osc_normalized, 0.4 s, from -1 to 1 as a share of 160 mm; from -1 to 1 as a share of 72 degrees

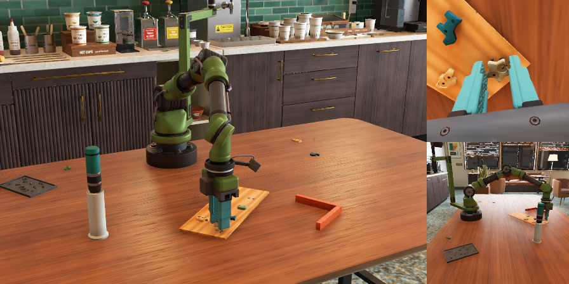R 311 -460 34, 0 0 -100, 73 -68 0, 29. Camera 664 -1599 605, -29 91 -30, 95 31 0

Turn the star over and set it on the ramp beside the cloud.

[0.001, -0.002, -0.012, 0.000, 0.000, 0.000, 0.46]
